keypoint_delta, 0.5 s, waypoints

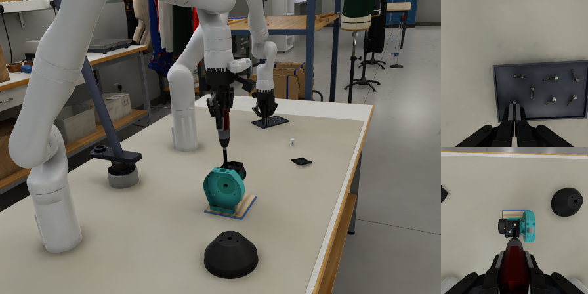R -14 341 987, 0 100 0, -40 0 -91, 30. L 168 575 1623, 0 100 0, 90 0 44, 2. Camera 605, -2 39 92, 100 6 0

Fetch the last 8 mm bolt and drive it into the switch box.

R500505499488500474512500529 L500477501496501497504501501
